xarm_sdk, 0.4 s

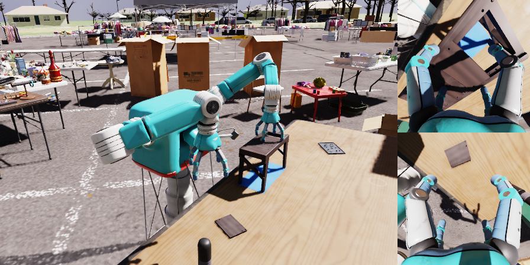R 384 -291 279, -1 0 -100, -1 -100 0, 120, tips 0 -66 123, 67 0 123, 0 67 123, -66 0 124. L 382 239 200, 0 1 -100, 2 100 1, 111, tips 0 62 123, 62 0 123, 0 -62 123, -62 0 123. Base. Camera 825 -938 722, -55 75 -38, 81 58 -2
right.set_servo_cartesian([384.3, -290.9, 278.9, -179.8, 0.3, -0.4])
right.set_gripper_position(808)
right.move_thumb(0.0, -66.4, 123.3)
right.move_index(66.8, 0.0, 123.0)
right.move_middle(0.0, 66.8, 123.3)
right.move_ring(-66.3, 0.0, 123.6)
left.set_servo_cartesian([381.7, 238.6, 199.7, 179.2, 0.1, 178.8])
left.set_gripper_position(745)
left.move_thumb(0.0, 62.0, 123.0)
left.move_index(62.0, 0.0, 123.3)
left.move_middle(0.0, -61.9, 123.1)
left.move_ring(-62.1, 0.0, 122.9)
base.move(0.0, 0.0, 0.0)

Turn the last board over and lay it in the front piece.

right.set_servo_cartesian([384.5, -291.0, 278.7, -179.8, 0.3, -0.4])
right.set_gripper_position(807)
right.move_index(67.0, 0.0, 122.9)
right.move_middle(0.0, 67.1, 123.0)
right.move_ring(-65.6, 0.0, 124.0)
left.set_servo_cartesian([381.9, 238.3, 207.5, 179.2, 0.1, 178.8])
left.set_gripper_position(768)
left.move_thumb(0.0, 65.1, 123.0)
left.move_index(65.0, 0.0, 123.3)
left.move_middle(0.0, -65.0, 123.1)
left.move_ring(-65.1, 0.0, 122.9)
base.move(0.1, 0.0, 0.0)
